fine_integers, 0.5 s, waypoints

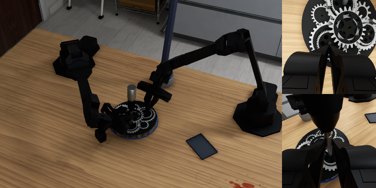R 347 -6 88, -79 37 -49, 48 87 -12, 11. L 241 24 43, 37 -16 -92, -4 -99 16, 0. Camera 1323 502 1231, -66 -31 -68, -41 91 -1
34740,-554,8826,-5844,-20066,-1818,1088,24117,2393,4313,29234,-188,5598,0

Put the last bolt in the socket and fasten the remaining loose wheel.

34712,-526,8858,-5725,-20140,-1719,601,24108,2391,4312,29237,-208,5593,7
